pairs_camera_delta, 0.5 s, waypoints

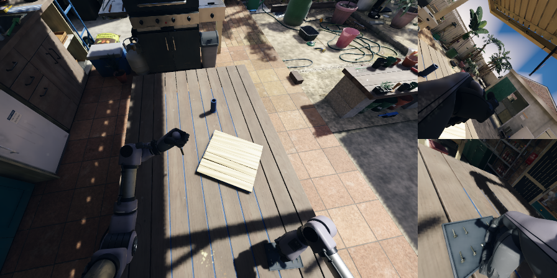R 332 484 665, -1 50 87, -77 55 -32, 6, tips 15 32 108, 22 61 110, 5 44 74, -11 40 66, -27 38 59. L -74 10 597, 93 24 -27, -34 85 -41, 0, tips 36 -61 104, 21 -35 71, 5 -34 70, -10 -31 65, -26 -32 58. Base. Head 0 60. Camera 1588, 0 -50 -87

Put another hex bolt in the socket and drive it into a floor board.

R: position x=+0 y=+2 z=+3 rotation rx=+0.0 ry=+0.1 rz=+0.1 grip=-1 thumb thumb_x=+0 thumb_y=+0 thumb_z=+0 index index_x=+0 index_y=+0 index_z=+0 middle middle_x=+0 middle_y=+0 middle_z=+0 ring ring_x=+0 ring_y=+0 ring_z=+0 little little_x=+0 little_y=+0 little_z=+0 | L: position x=+1 y=+0 z=+0 rotation rx=+0.1 ry=-0.2 rz=+0.1 thumb thumb_x=-1 thumb_y=-3 thumb_z=-1 index index_x=+0 index_y=-8 index_z=-15 middle middle_x=+1 middle_y=-9 middle_z=-12 ring ring_x=-1 ring_y=-13 ring_z=-10 little little_x=-1 little_y=-9 little_z=-10 | base forward=+0 left=+0 turn_left=+0.0
